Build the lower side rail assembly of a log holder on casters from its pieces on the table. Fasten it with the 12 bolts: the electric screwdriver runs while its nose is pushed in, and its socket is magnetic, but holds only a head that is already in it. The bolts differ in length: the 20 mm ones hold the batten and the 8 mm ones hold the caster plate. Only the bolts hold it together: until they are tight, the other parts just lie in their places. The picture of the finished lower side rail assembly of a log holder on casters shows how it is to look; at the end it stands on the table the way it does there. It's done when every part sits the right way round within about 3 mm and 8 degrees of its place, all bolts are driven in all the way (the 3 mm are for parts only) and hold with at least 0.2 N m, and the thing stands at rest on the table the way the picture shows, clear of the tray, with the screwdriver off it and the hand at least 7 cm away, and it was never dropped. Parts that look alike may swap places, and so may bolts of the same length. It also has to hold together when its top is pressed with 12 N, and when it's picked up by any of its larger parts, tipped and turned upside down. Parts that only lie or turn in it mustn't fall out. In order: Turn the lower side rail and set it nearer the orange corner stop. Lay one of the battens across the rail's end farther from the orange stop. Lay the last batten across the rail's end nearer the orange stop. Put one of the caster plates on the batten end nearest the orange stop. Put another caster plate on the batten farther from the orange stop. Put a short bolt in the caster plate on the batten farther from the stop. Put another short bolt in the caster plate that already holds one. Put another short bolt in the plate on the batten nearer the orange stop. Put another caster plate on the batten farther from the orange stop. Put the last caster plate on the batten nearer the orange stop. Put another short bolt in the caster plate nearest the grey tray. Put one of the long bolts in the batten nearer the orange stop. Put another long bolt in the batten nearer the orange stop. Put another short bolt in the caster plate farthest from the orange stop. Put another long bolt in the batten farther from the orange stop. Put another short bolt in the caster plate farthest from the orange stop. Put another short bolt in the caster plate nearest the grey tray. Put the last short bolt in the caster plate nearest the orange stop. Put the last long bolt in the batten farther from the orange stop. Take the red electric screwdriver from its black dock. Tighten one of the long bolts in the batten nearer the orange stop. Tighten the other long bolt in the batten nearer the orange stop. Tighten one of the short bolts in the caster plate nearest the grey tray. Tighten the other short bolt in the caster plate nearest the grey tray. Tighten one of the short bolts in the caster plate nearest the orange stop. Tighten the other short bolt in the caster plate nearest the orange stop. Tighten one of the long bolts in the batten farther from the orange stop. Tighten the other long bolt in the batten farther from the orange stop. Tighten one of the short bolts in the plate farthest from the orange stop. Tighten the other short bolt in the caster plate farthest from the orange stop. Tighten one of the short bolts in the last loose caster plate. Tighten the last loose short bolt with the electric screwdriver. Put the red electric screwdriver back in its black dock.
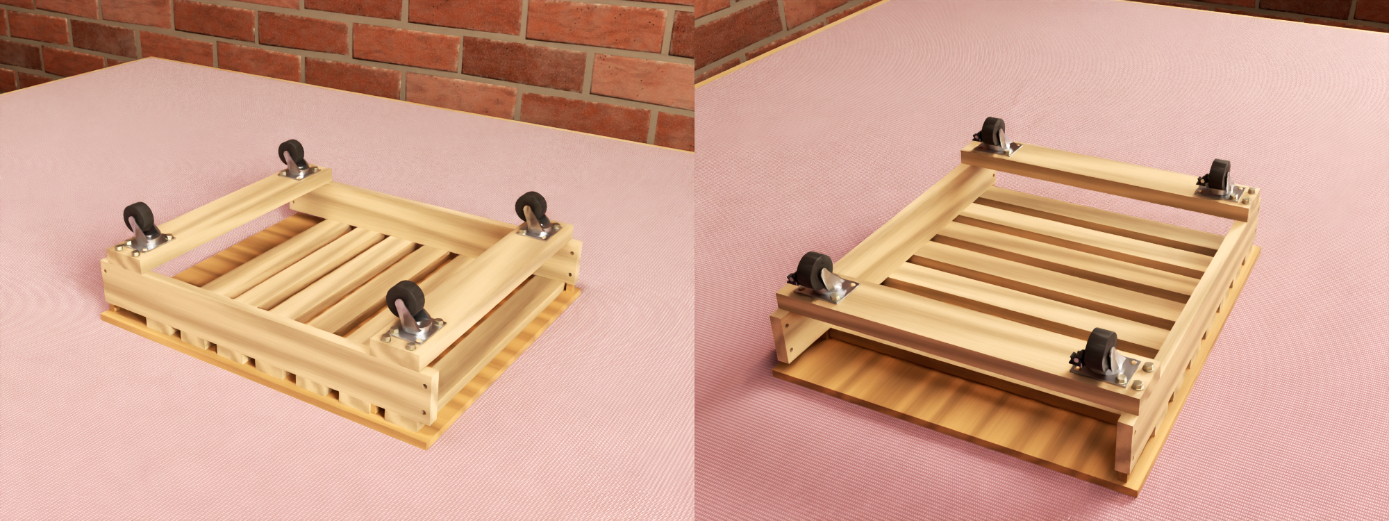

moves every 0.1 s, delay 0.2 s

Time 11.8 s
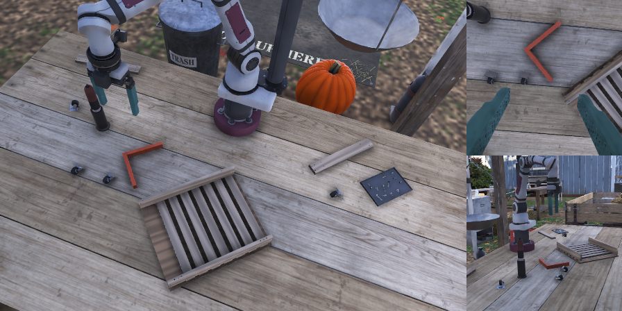C556 R440673400500600500594500466080

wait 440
R501501500
R503504498500502500500
R507509496500504500491
R512516494500506500500
R517522491500509500481
R522529488500512500500
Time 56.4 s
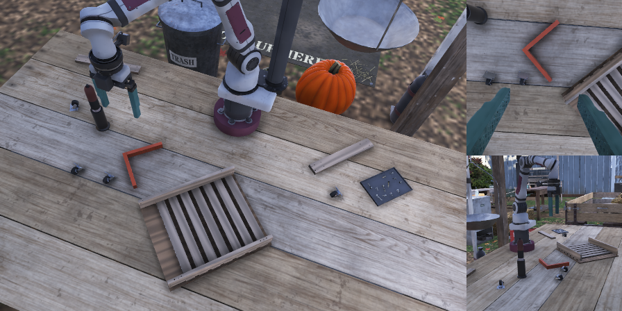C556 R441675399500600500593500463080

R527534485500514500488
R530537484500515500500
R531539484499516499490
R530539485499516499500
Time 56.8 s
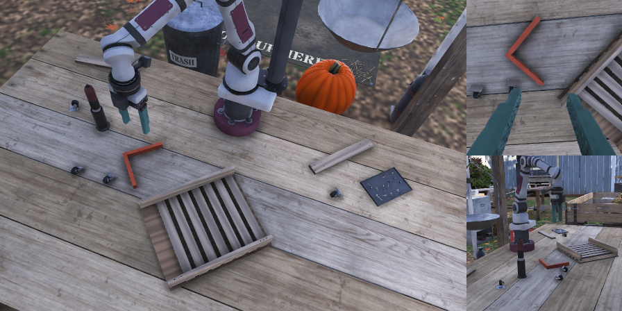C556 R451687395500600500585500448049

R530538486499516499494
R530537486499516500500
R529537486499515500500
R527535486499515499500
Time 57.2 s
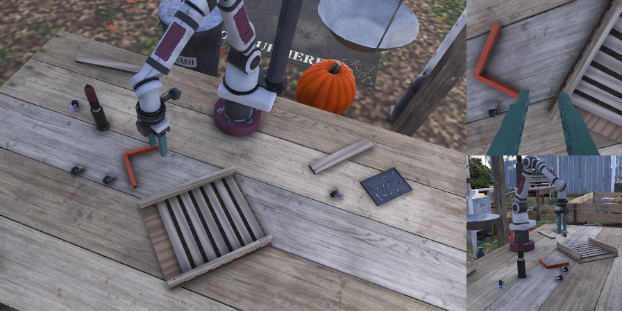C556 R464704388500600500570500429033

R525533487499514499500
R522528489499512500500
R518522491499510500503
R512515493499506499500
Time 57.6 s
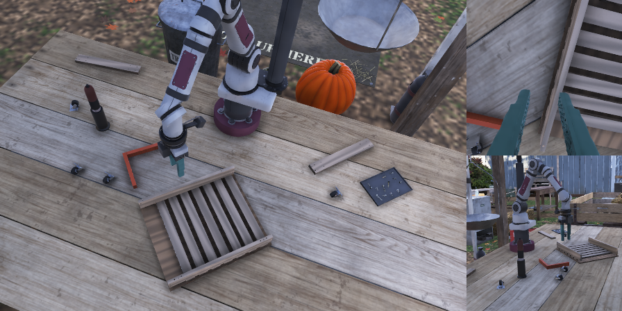C556 R476720383500600500552500415033

R507509497499503499496
R504504499
R501501499500501500500
hold
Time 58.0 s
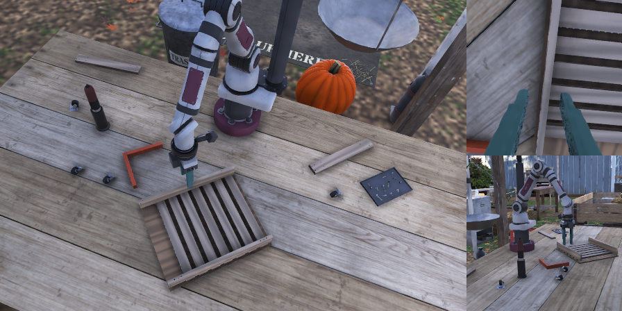C556 R482727380500600500543500410034

hold
hold
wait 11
R500503500
R500507500
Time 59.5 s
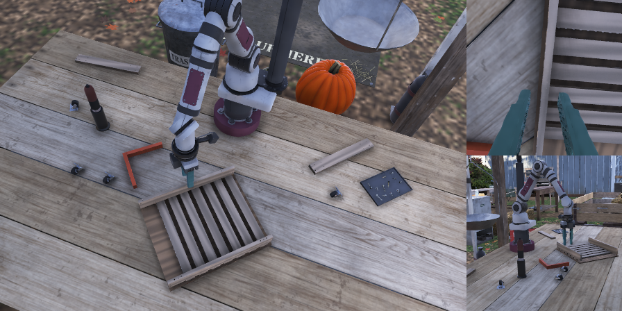C556 R482728380500600500542500409032

R500514500
R500520500
R500521499
R501519499500500500500
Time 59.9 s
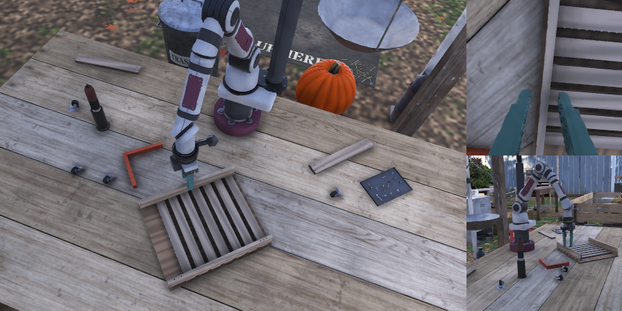C556 R482732380500600500542500409032

R501514500
R500509500
R500505500
hold
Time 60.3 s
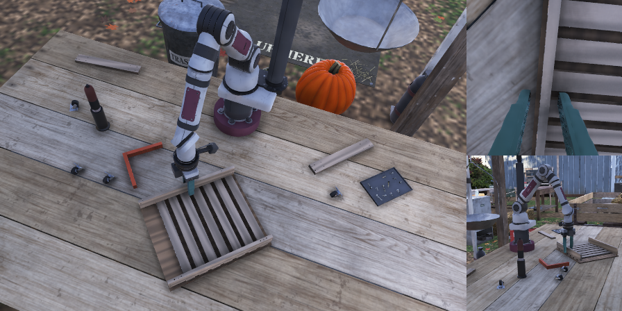C556 R483740380500600500542500409032

hold
R500500500500500500468
hold
hold
